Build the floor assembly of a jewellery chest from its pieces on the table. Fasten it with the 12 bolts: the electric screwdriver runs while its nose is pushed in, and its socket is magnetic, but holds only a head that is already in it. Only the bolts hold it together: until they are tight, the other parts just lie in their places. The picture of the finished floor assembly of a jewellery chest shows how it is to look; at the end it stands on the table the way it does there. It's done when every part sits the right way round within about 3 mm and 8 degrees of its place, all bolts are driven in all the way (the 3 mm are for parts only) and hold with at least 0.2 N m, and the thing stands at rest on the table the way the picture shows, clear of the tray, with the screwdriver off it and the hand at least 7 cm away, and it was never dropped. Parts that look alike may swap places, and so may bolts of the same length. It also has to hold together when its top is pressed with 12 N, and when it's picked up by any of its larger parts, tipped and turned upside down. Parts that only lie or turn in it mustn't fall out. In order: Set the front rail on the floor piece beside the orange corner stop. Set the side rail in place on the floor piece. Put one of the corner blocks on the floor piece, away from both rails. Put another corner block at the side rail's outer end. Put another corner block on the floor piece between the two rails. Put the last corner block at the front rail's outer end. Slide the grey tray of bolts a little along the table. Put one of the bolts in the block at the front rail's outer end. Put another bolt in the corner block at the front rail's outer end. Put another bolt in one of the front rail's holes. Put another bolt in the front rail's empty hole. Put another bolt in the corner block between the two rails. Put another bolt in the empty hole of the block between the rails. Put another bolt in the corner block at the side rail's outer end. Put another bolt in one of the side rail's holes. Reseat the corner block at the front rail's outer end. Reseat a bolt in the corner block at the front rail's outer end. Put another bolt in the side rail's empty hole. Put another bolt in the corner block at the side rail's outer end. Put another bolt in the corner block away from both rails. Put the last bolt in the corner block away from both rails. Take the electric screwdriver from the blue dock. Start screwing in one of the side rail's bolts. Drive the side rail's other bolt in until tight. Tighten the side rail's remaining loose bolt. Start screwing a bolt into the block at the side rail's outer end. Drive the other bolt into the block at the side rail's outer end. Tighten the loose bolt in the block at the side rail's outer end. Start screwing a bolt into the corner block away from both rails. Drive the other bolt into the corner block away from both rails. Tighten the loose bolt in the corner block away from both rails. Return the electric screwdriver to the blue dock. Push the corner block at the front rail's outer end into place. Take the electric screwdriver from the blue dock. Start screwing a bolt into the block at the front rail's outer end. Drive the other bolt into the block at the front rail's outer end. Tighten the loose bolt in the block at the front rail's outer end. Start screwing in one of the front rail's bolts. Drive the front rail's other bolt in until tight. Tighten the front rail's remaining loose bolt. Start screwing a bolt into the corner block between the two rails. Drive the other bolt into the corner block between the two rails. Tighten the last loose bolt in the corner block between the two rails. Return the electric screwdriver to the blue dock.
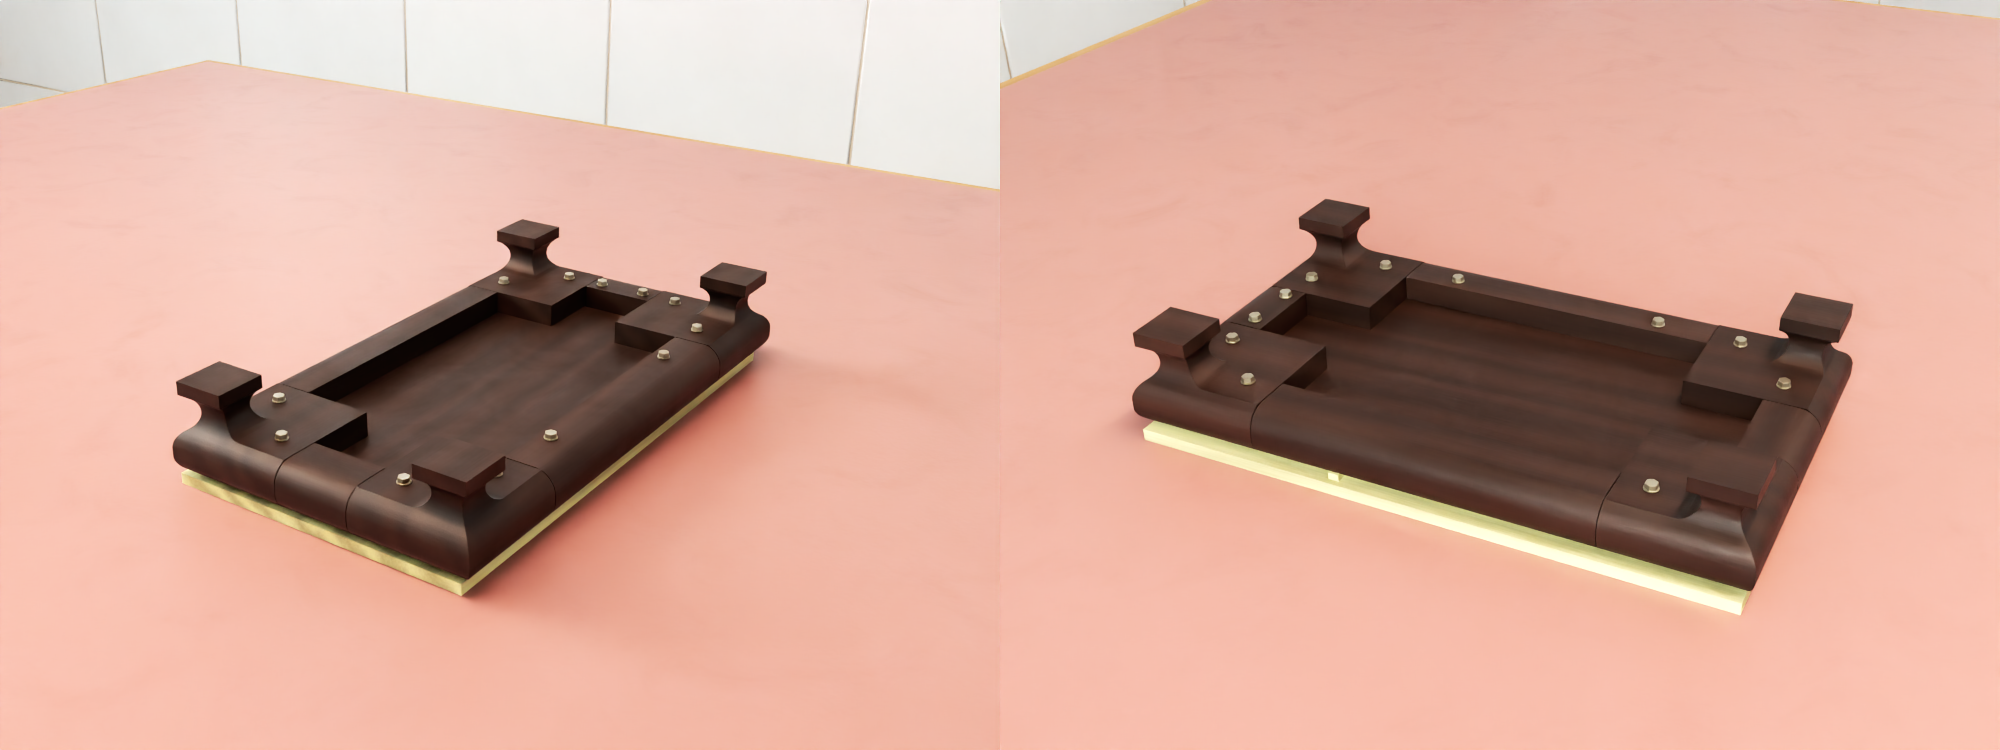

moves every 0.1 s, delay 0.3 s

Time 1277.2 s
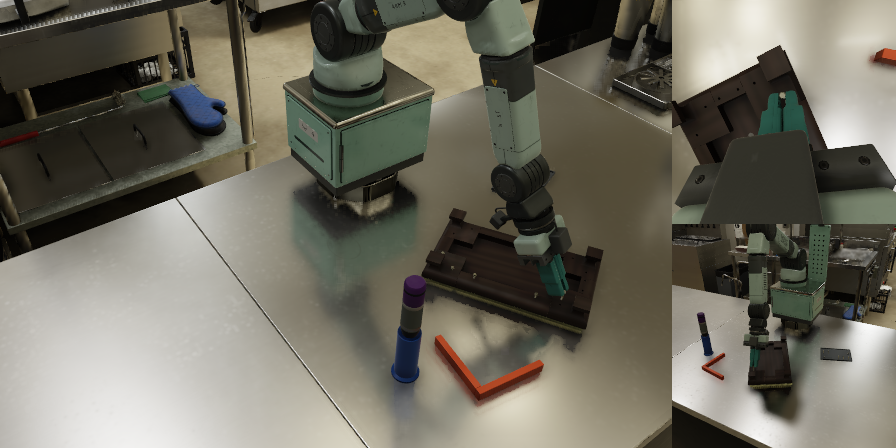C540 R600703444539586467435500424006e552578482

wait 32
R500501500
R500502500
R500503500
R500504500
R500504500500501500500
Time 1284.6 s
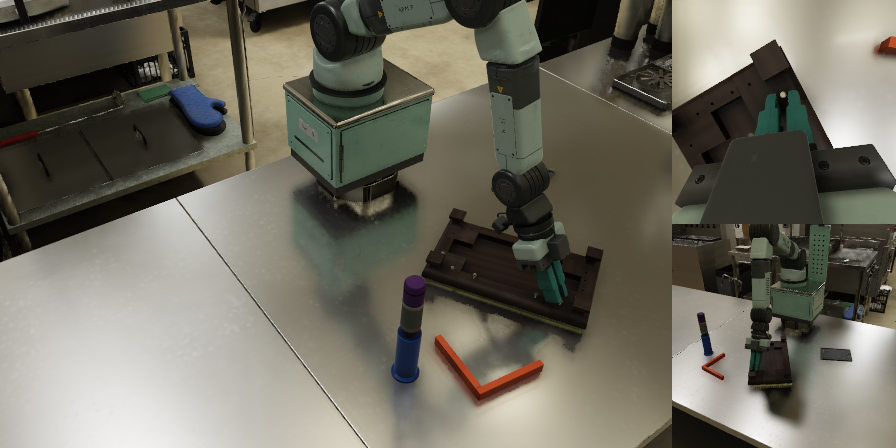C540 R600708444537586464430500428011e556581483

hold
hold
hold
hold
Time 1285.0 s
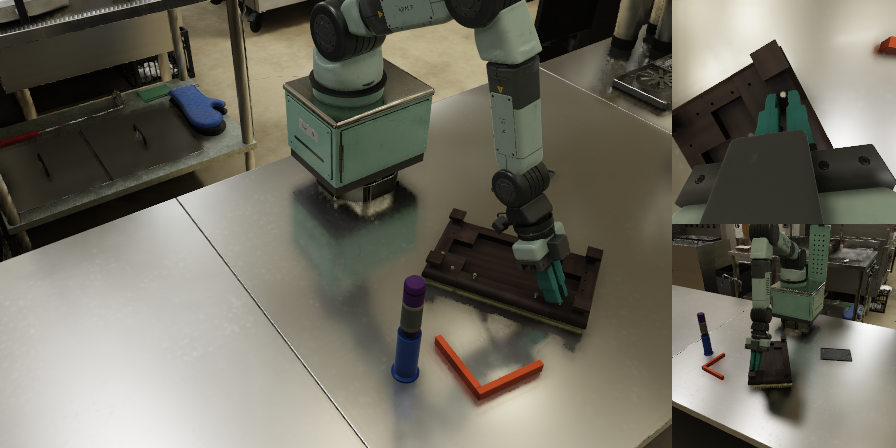C540 R600708444537586464430500428011e556581483

hold
hold
hold
hold
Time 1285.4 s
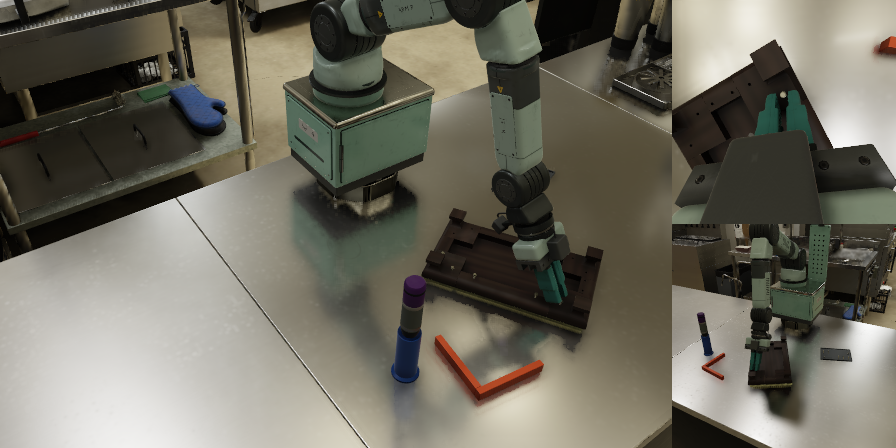C540 R600708444537586464430500428011e556581483

hold
hold
hold
hold
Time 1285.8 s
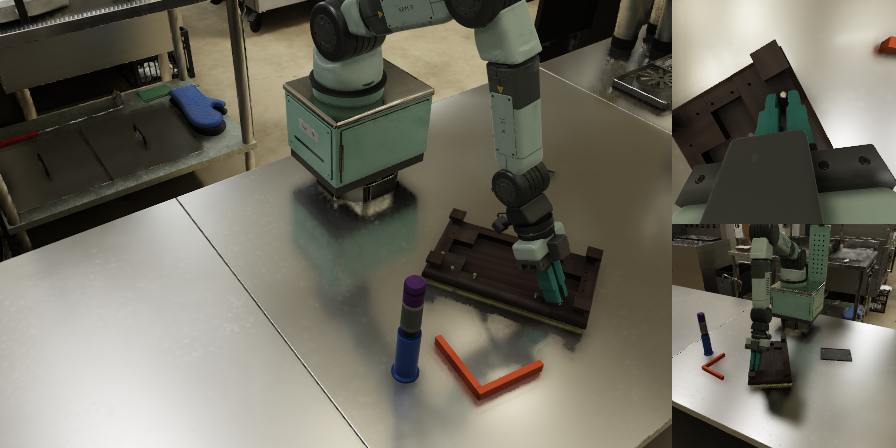C540 R600708444537586464430500428011e556581483

hold
R500499500
R500497501
R499494503501500501500
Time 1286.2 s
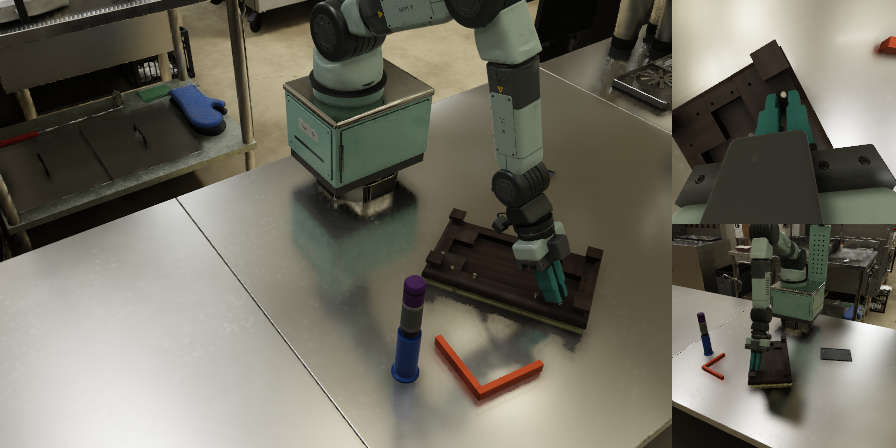C540 R600708444537586464430500428011e556581483

R500489510503500504500
R502486518506500507500
R504486529511499510500
R505488537514499514505
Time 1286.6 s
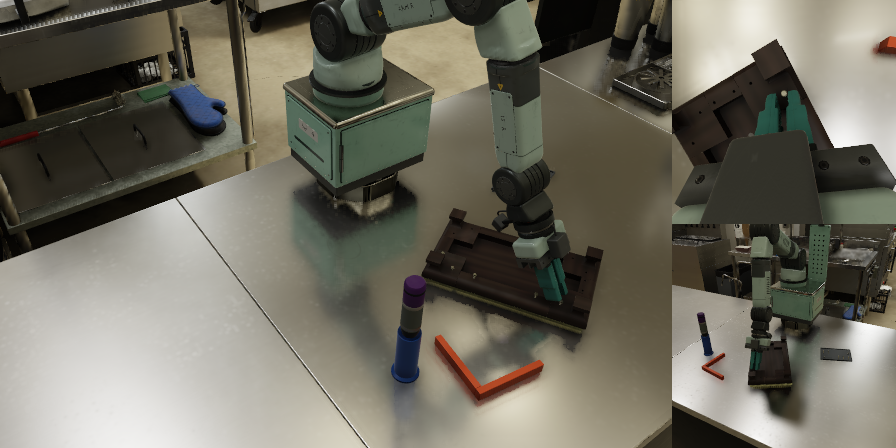C540 R600705446534588466430500428011e557578486

R508491545516498517500
R509495550518498519503
R508499549518498519500
R509501550518498519500
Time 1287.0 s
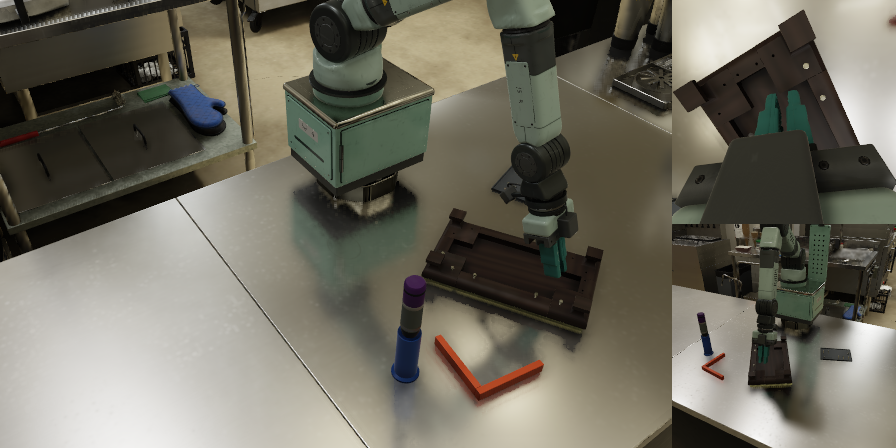C540 R602700459519596481432500427011e565572499

R508502550518498520500
R507503550518498520500
R507504550518498520500
R508505550518498520500
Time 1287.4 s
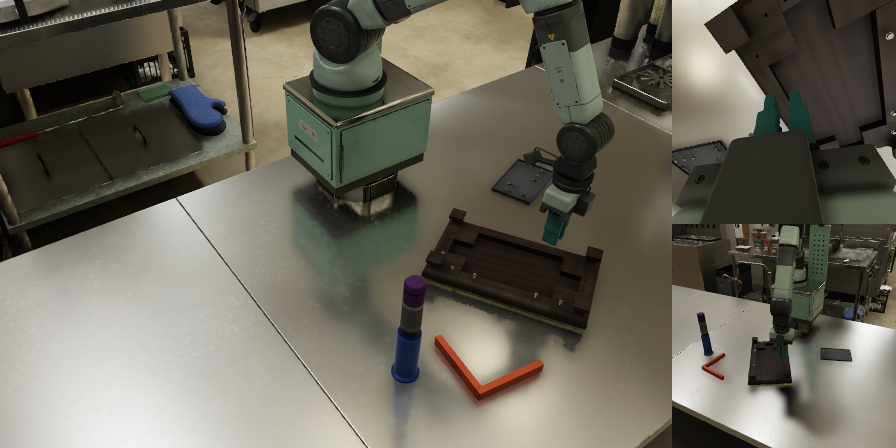C540 R606700484487599511434500425014e575577508

R508506549517498519505
R508507548517498519500
R507510545516498519500
R506512543515498518497
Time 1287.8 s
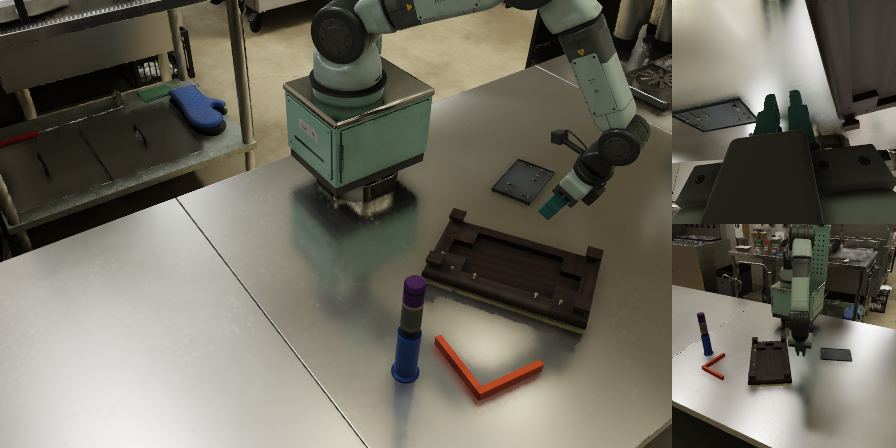C540 R608701503462587531436500423014e585592511

R505513535512499514500
R504513528509499511500
R502510517506499507500
R501506508503500503500
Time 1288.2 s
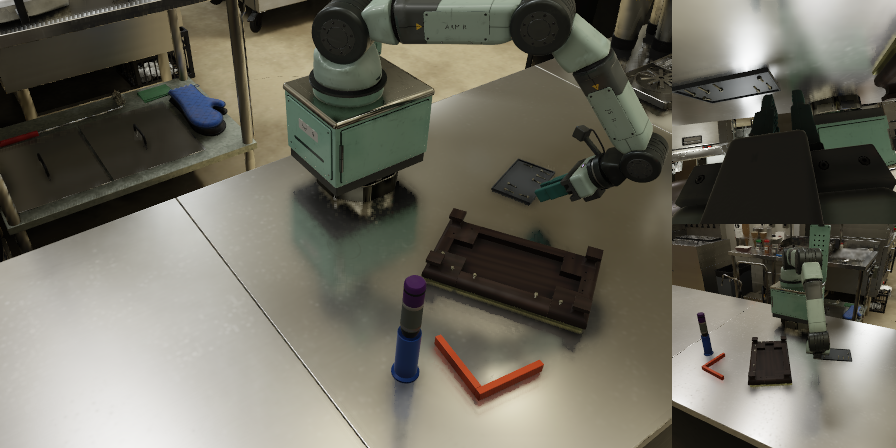C540 R611706524438562548439500421016e592614515

R500503503
R500501501501500500500
hold
hold
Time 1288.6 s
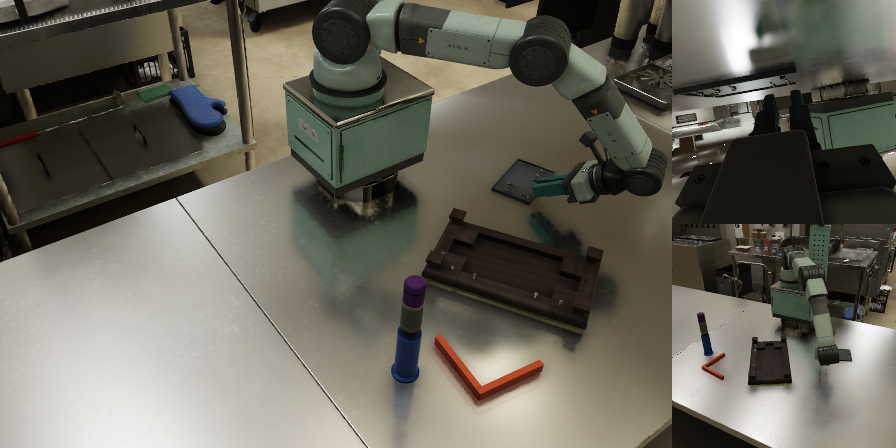C540 R612709529434555551439500421016e593623517

hold
hold
hold
hold
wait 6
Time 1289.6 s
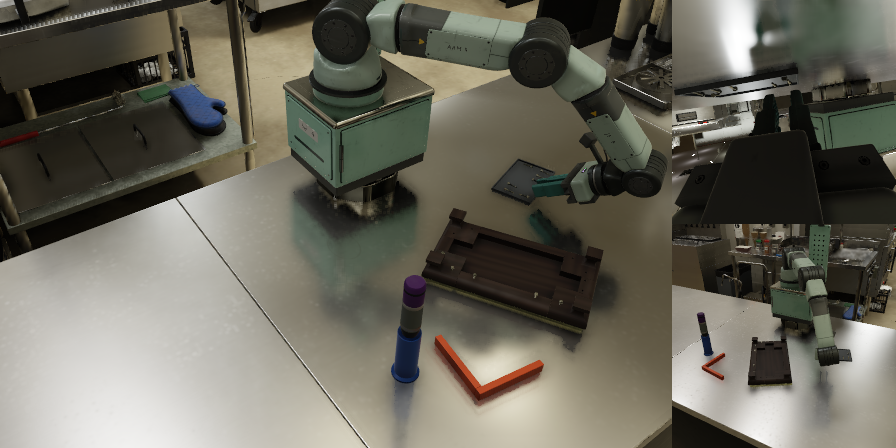C540 R612709529434555551439500420016e593623517

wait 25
R500500500500500500503
R498501501
R495503503500499500496
R492504505500498500500
R490505506500497500492
R492505505
R495505504500499500500
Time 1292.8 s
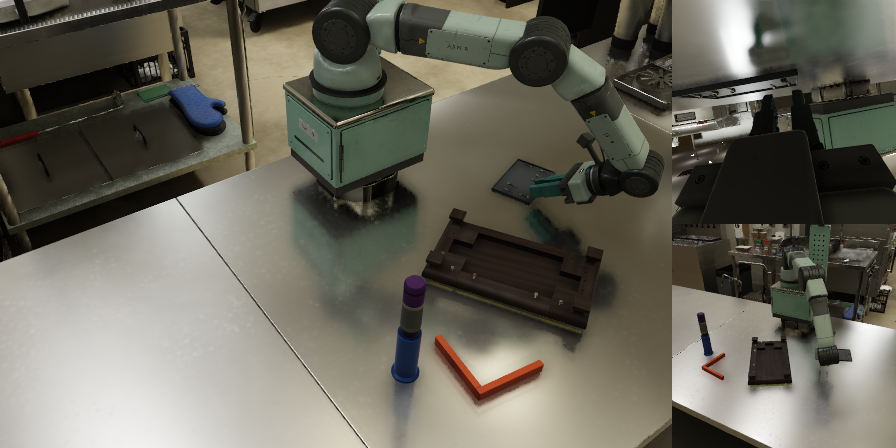C540 R610711530433555550441500420012e593622517

R497504502
R499504501
R500503501
R501501502
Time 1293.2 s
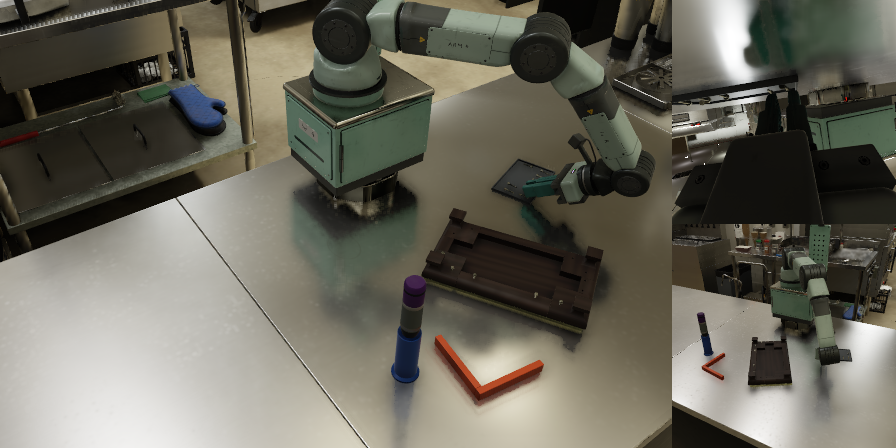C540 R607713532432555548442500418011e593621518

R501501502
hold
R500502501
R500502500
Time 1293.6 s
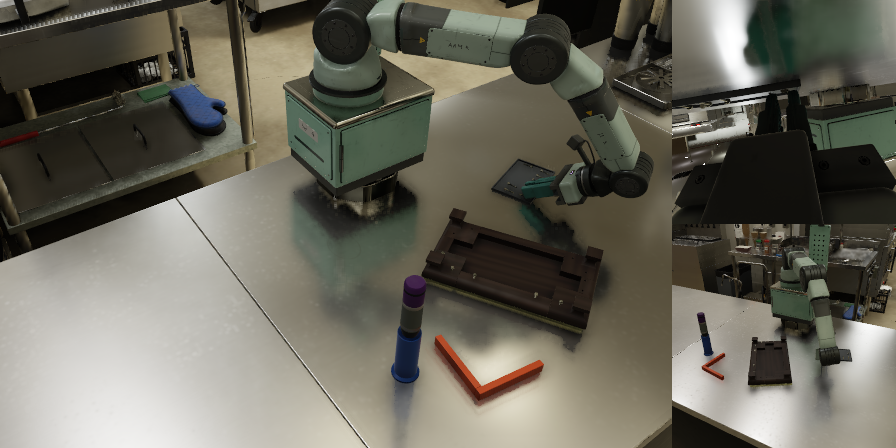C540 R607714532432555548442500418011e593622518

R500502499
R500502499
hold
hold
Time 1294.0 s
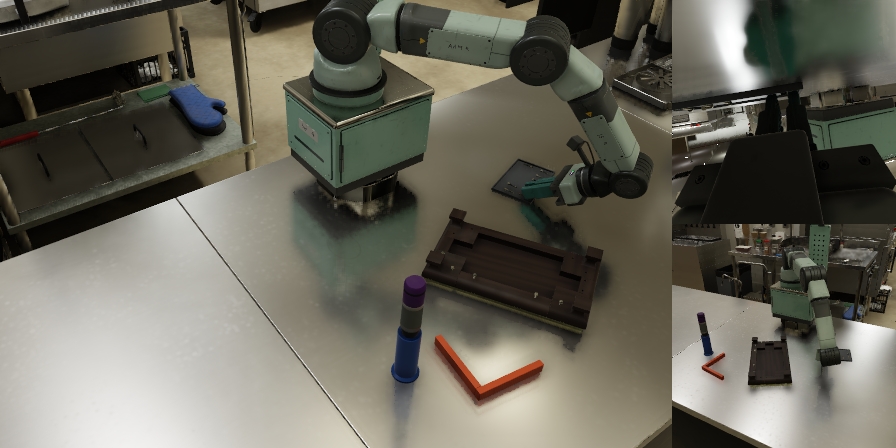C540 R607714532432555549442500418011e593623518

R500500500500500500489
hold
hold
hold
hold
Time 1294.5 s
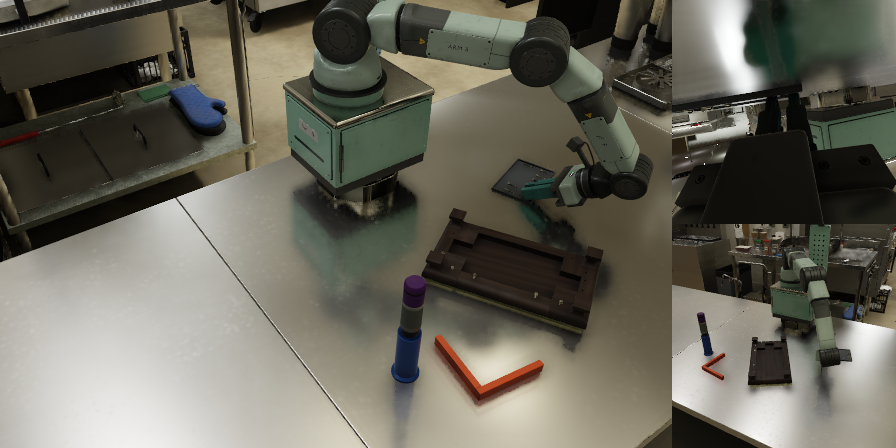C540 R607715532432555548442500418007e593623518

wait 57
R500497499
R500492497499501499500
R500486491496503496500
R501482482494506493500
R502481472491509489500
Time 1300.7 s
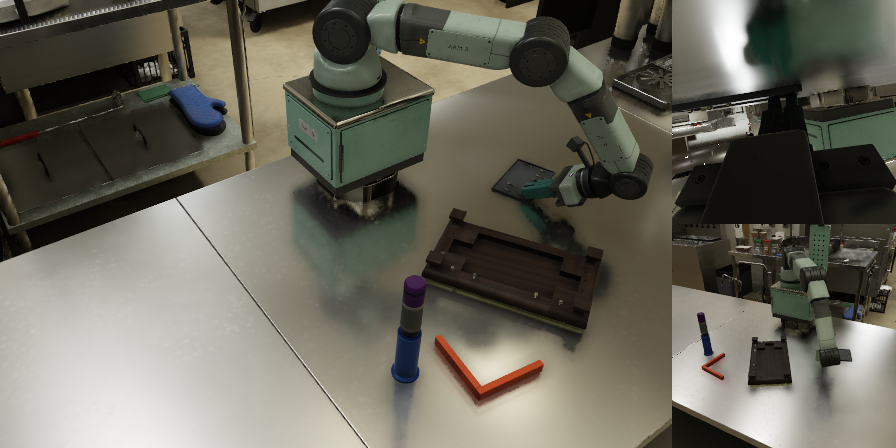C540 R607714532432555549442500418006e593621518

R502483464488511486500
R502486457485513485500e482451488
R502489454484515484500
R501492453482515484500
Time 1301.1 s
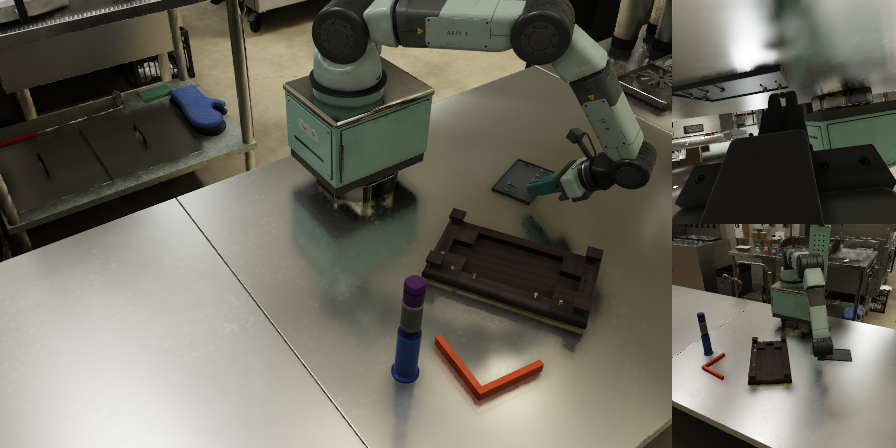C540 R608706522446568548434500425006e588602512

R501494453481514485500
R502495454481514487500
R502496452480515487500
R503497455479514488500
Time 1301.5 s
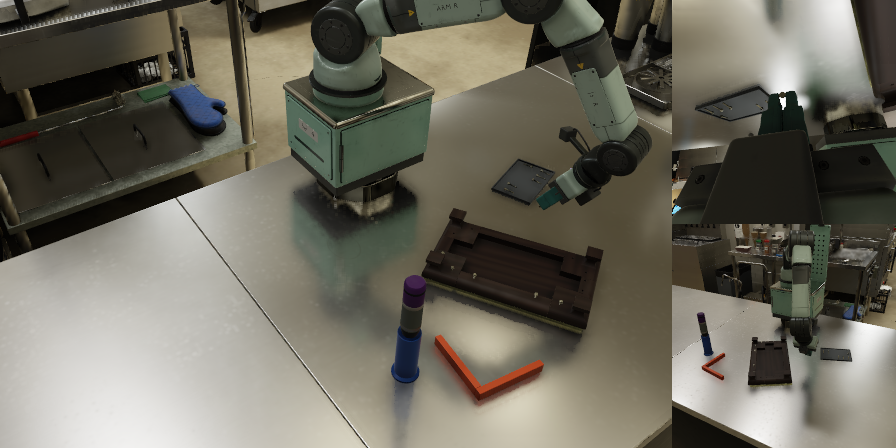C540 R609702503474589537419501441006e580585508

R502497454478514490500
R502499453477515491500
R502501452477515492500
R502503453477514493500
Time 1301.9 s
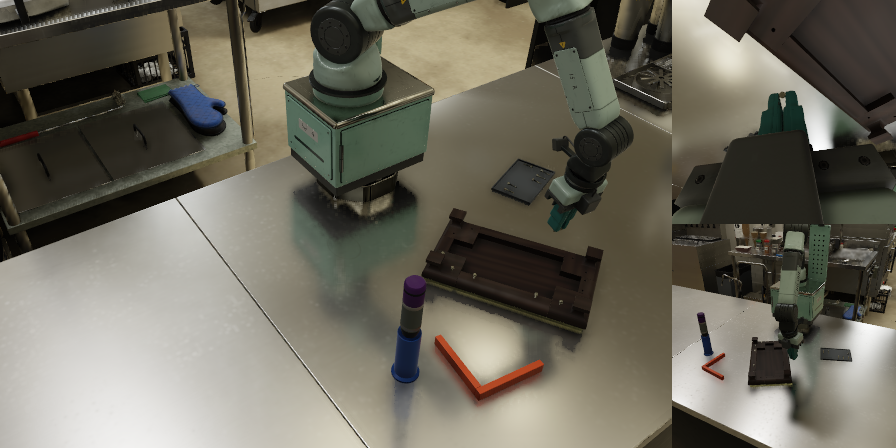C540 R610700479500600508407503462006e575576509

R502505455477514495500
R502506461479512496500
R502507469483509497500
R501507480489506499500
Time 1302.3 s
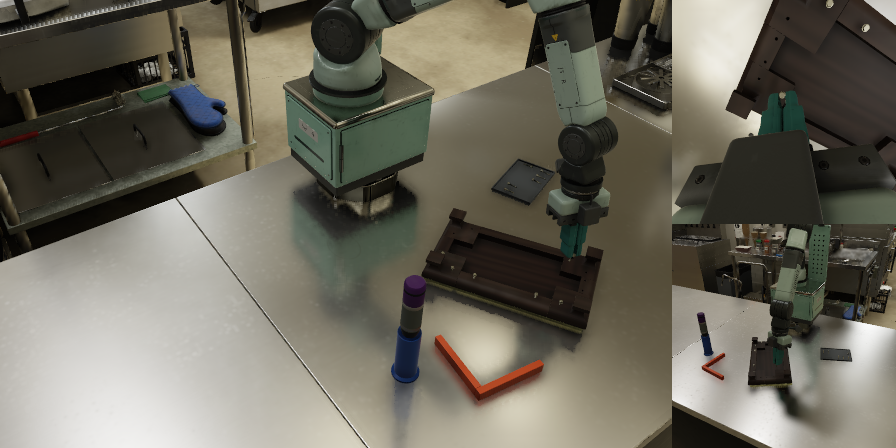C540 R611701461509597477402504480006e579579515

R502506489494503500500
R502503496497501500500
R501501499
R500501501500500500500
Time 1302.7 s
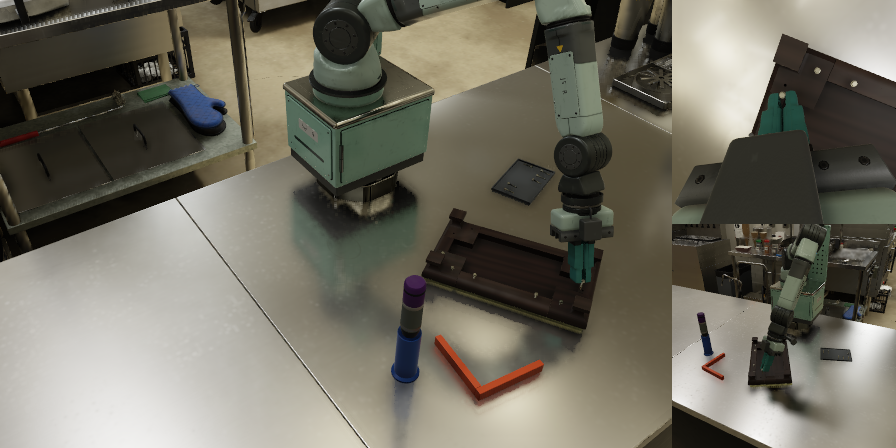C540 R612703449508590456400505491006e586587521

hold
hold
hold
hold
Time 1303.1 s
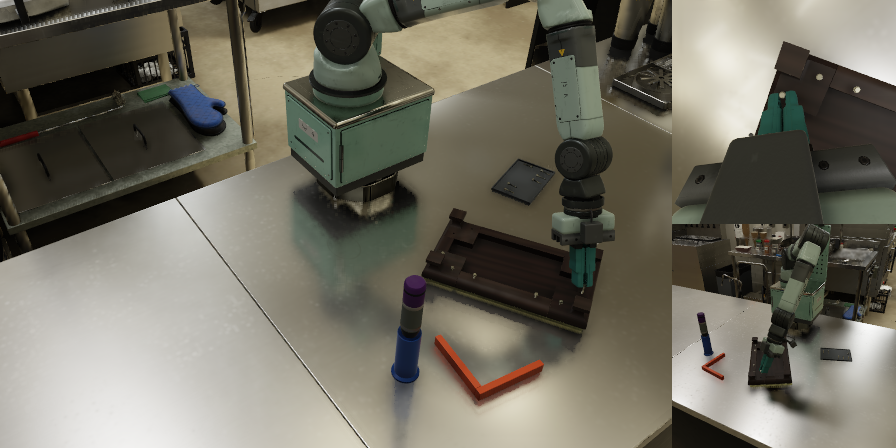C540 R612704449508589455400505492006e586588521

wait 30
R500501499
R499502499
R499503499
R499504499500501500500
R500504500
R500504500500502500500
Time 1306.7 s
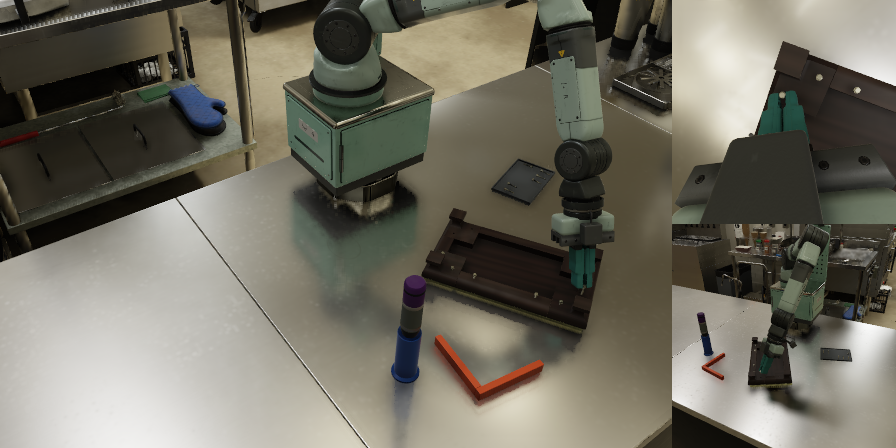C540 R612705448508589455400505492006e586588521

R500503500500502500500
R500502500500502500500
R501502500500503500500
R501502499500503500500
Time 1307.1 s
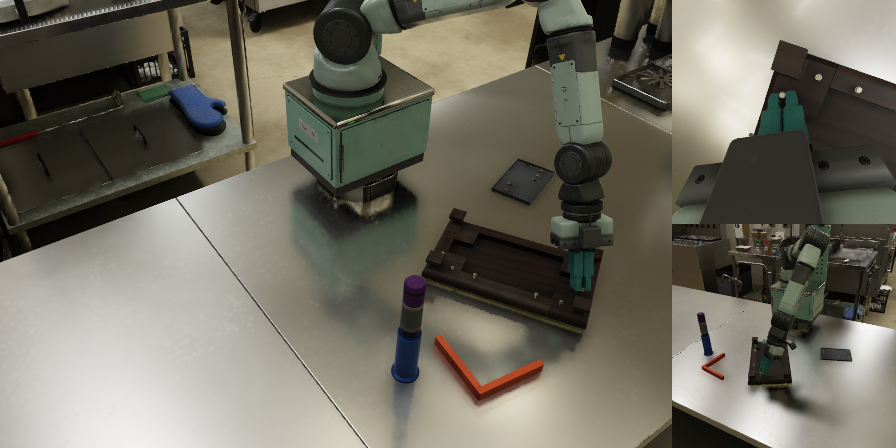C540 R612706448507589455400505495006e587590521

R500501500500502500500
R500501500
R500501500500501500500
hold
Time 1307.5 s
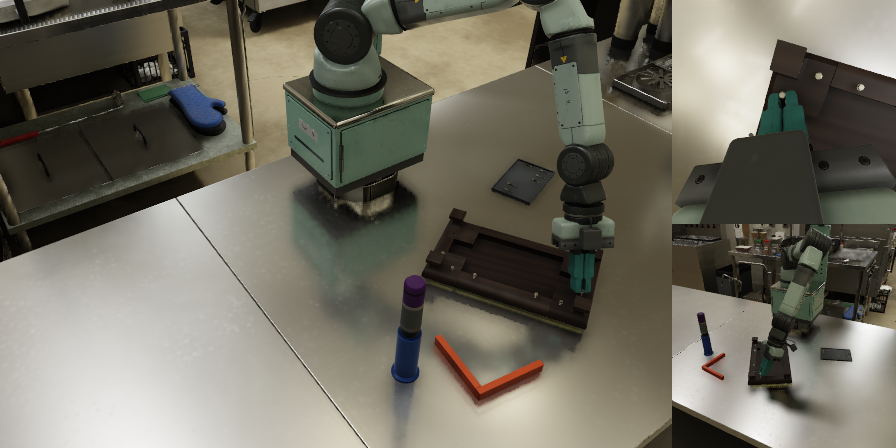C540 R612707448505589455400505498006e589592522

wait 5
R500501501
R500502500
hold
hold
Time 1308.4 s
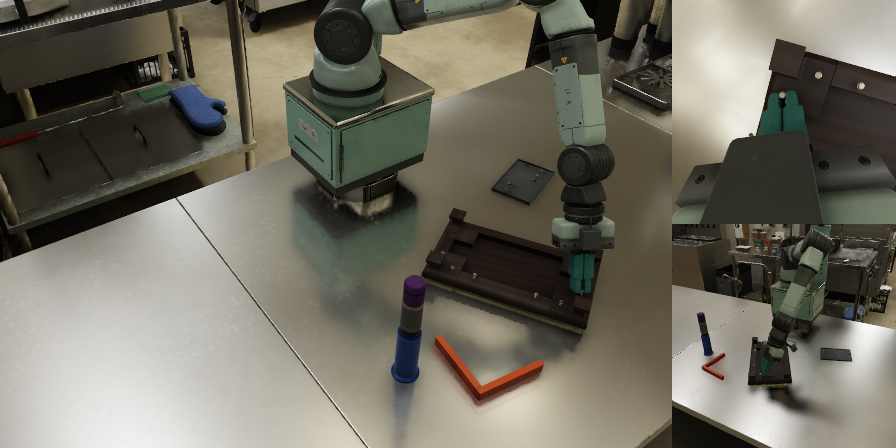C540 R612707448505589455400505499006e589592523

R500500500500500500514
R500500500500500500505
hold
hold
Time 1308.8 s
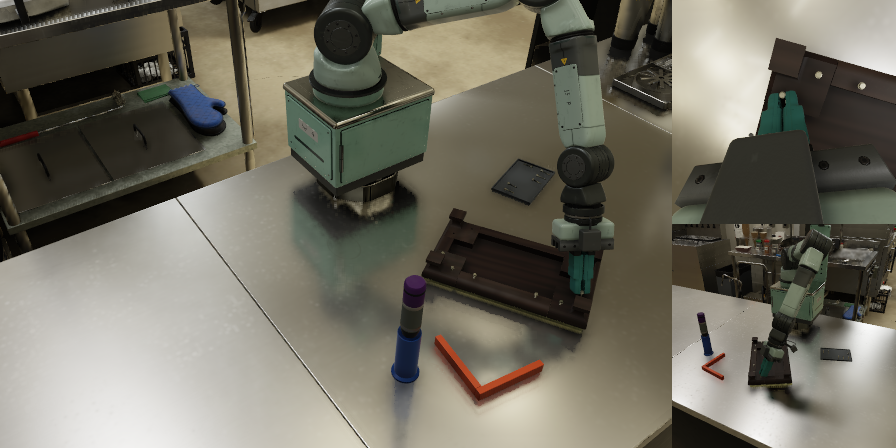C540 R612708448505589455400505499008e589593523

hold
hold
hold
hold
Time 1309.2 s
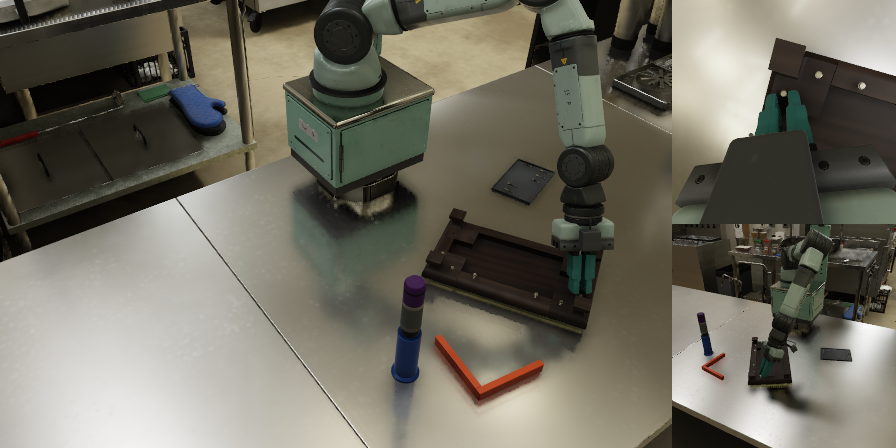C540 R612708448505589455400505499011e589593523

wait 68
R500498501
R500495502
R500491508502499500500
R501487517506497500500
R503486529511494501500
R503487540515492502504
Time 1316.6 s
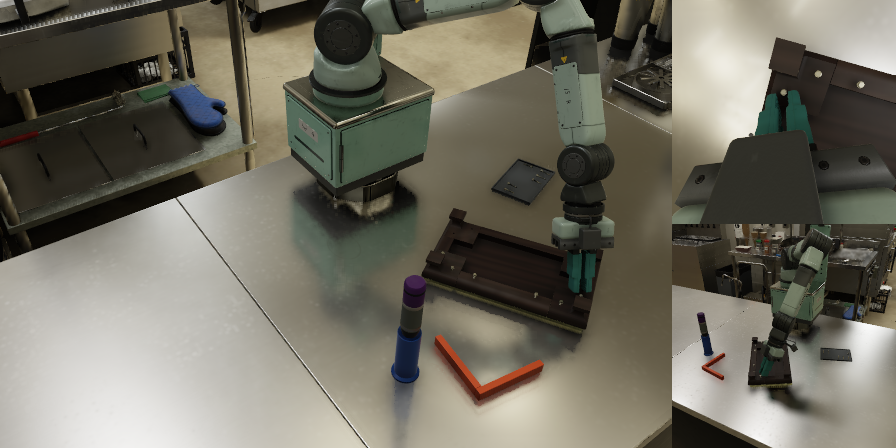C540 R612707449505589455400505499011e588590523

R504490548518491502500
R505495554520489503500
R505497557522488504500
R504498556522489505500e494495494
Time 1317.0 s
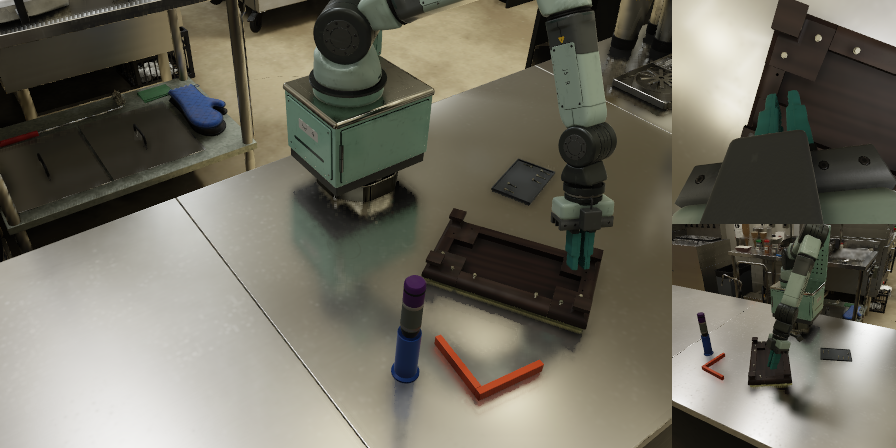C540 R613701463507596472401504490015e581578521

R505500558522489506500
R505501558522488507500
R504502556521488507500
R504503557520489508504
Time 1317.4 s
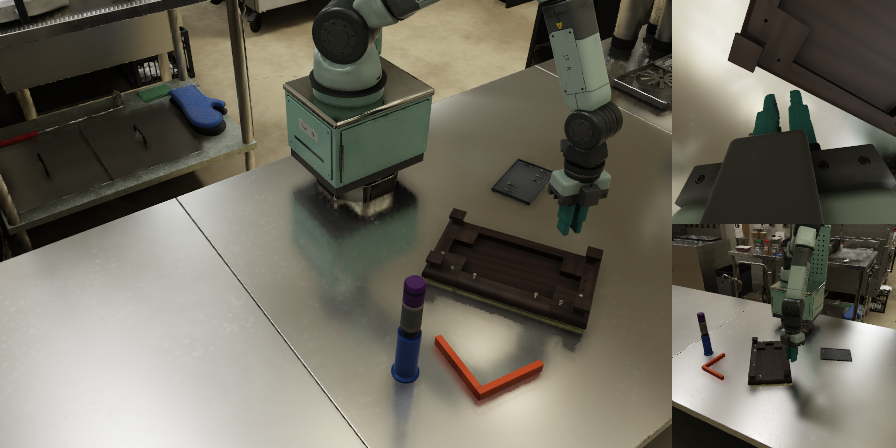C540 R615699491501600508404503472015e579575518

R504504557520489509500
R504505555519489510500
R505506554518489511500
R505506554518488511497
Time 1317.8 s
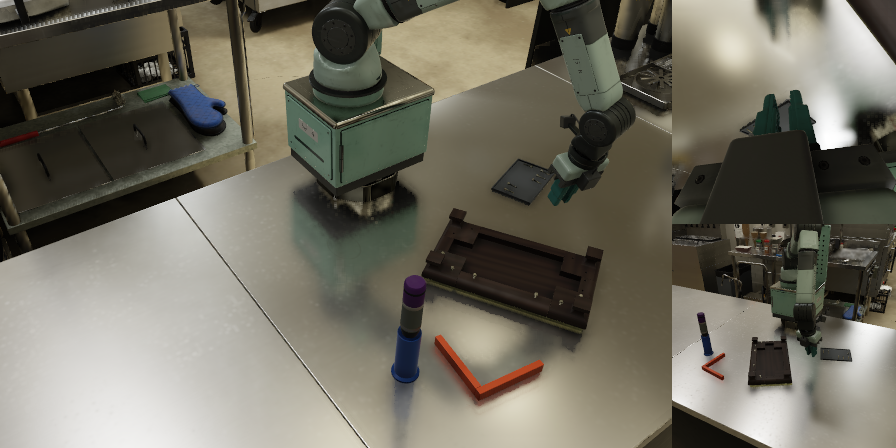C540 R616701516484592535410502456019e582581518

R504508552517489511500
R504510550516489511500
R503511542513491510500
R503513535510493509500
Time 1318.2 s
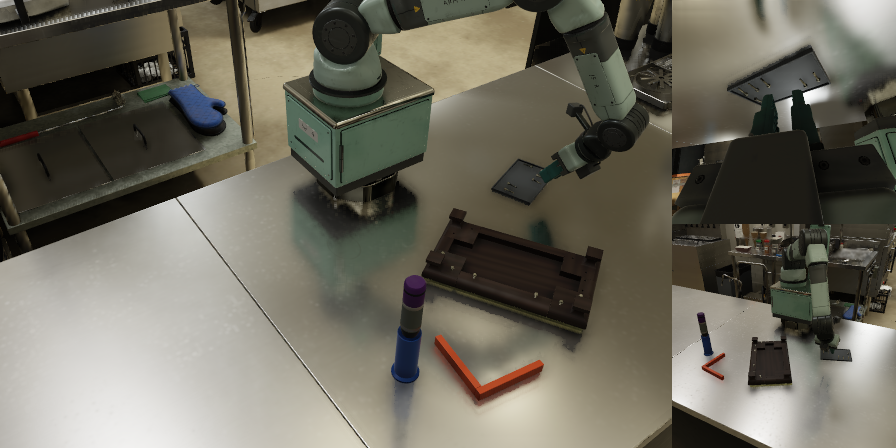C540 R618703540462576553419500441016e590596522

R502511524507495506500
R501509515505497503500
R501505506
R500502502501500501500
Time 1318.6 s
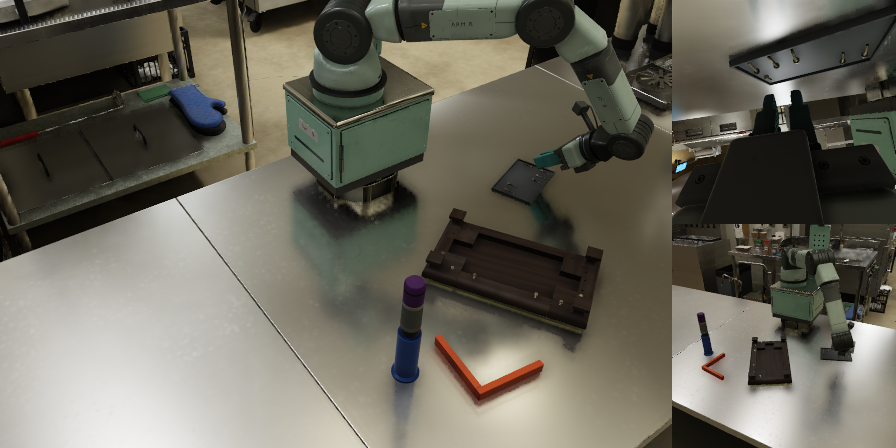C540 R619708554447562558426499433016e595613527

hold
hold
hold
hold
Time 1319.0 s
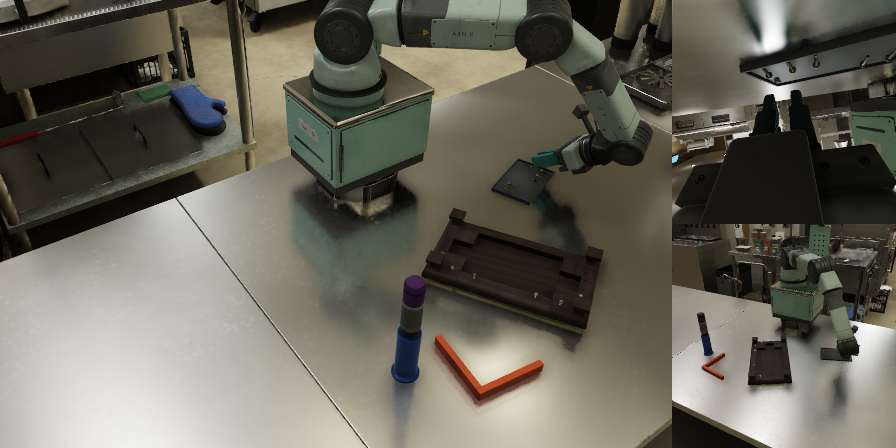C540 R619710557445559559427500431016e595616527

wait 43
R500500501500500500503
R499501503500502500500
R498503506500503500495
R496505508500505500500
R495506510500505500500
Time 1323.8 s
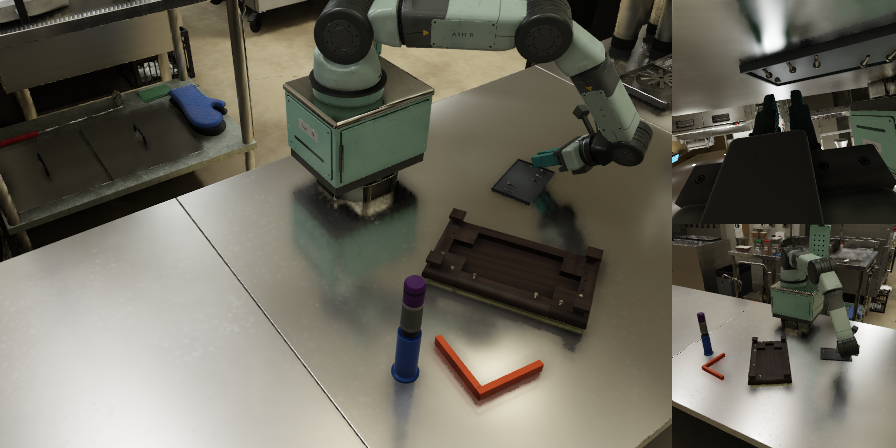C540 R618710557445559560426500432019e595615527

R496506508500504500500
R497505505
R498504502
R499503500
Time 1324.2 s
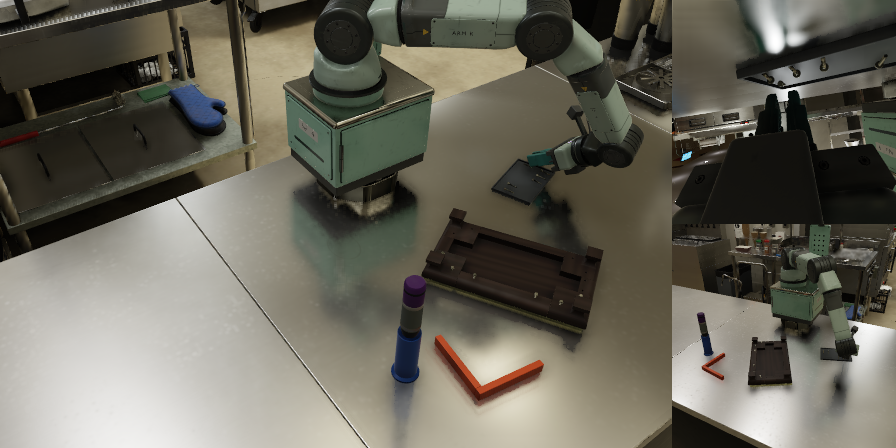C540 R617712561449559563422500438011e595614527

R498502499
R498501498
R498500498
R498500498
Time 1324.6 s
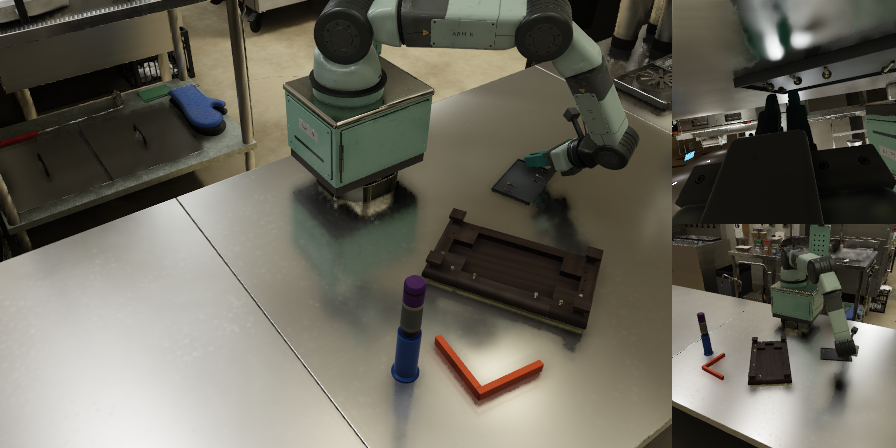C540 R616714561449559563422500438011e595615527

R499500498
R499501499
R500502499
R500503500
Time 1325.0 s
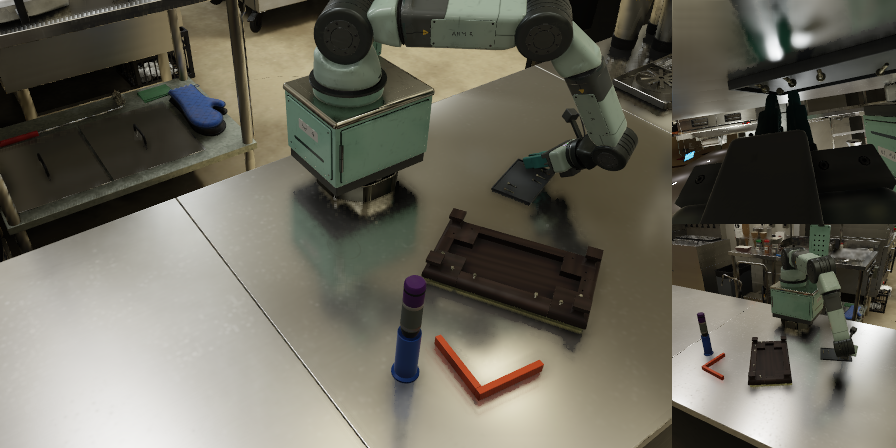C540 R615714560450559563422500438011e595615526

R501502500
R501502500
hold
hold
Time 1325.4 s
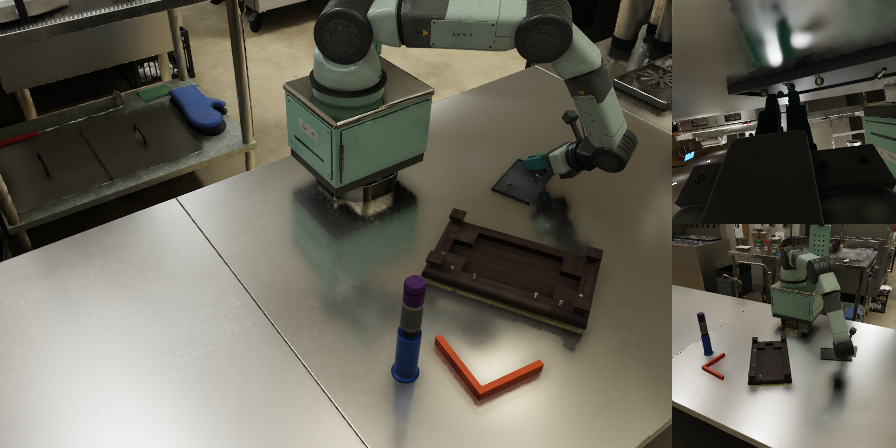C540 R615715560450559563422500438011e595616526

R500500500500500500489
hold
hold
hold
hold
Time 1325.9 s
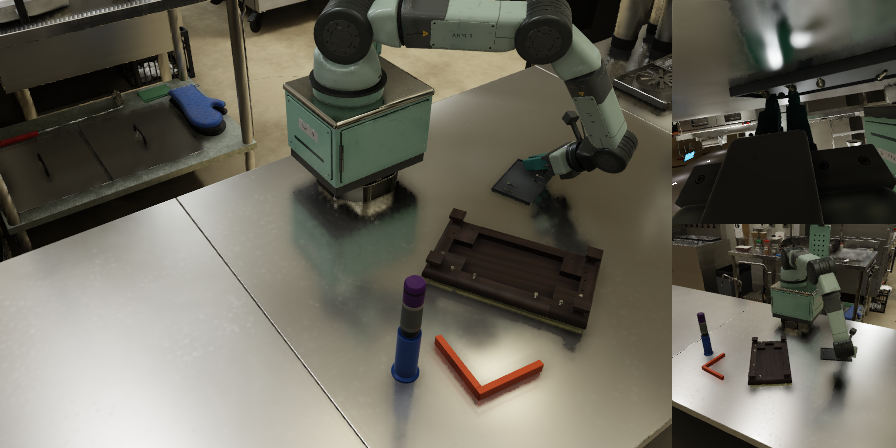C540 R615715560449559563422500438006e595616526

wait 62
R500498500
R500494500
R500486497499500499500
R500478493497499498500
R500473485494498496500e495465504
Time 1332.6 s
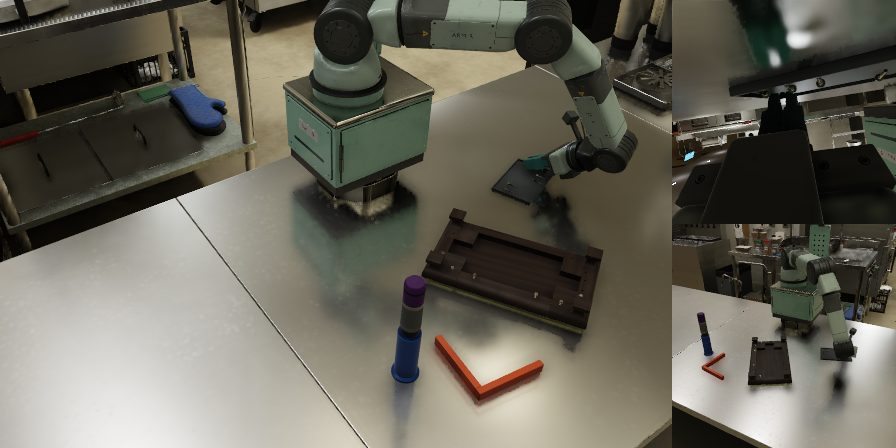C540 R615714560449559563422500438006e595615526

R500471477492496494500
R500471468490495491500
R501473461487494489500
R501479456485493488500
